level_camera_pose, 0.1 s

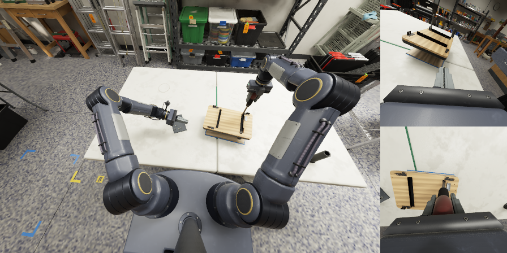R 359 548 522, 0 100 -1, 100 0 -9, 35. L -25 682 458, 94 29 -17, -9 -27 -96, 2. Base. Camera 798, 0 85 52, 100 0 0
R590637381500600499600500491035 L494671364594529483491473404002 B500500500

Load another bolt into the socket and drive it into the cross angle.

R590638380499600500599501490000 L499670362598515488489493401000
